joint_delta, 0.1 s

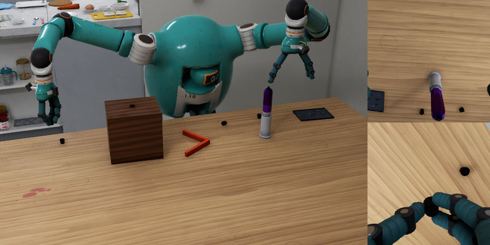R joints 100 129 -84 95 -69 82 23, 331 -624 899, 0 0 -100, -82 57 0, 6, tips 0 -12 146, 12 12 146, -12 10 147. L joints 125 64 -59 84 -77 115 -37, 541 205 1050, 0 1 -100, 0 -100 -1, 126, tips 0 75 145, 12 -74 147, -12 -74 147. Torso joints 357. Base. Camera 1937 -558 1650, -86 23 -45, 26 96 -1

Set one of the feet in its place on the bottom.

R501476573530498551577494t500506497i500496499m500496498
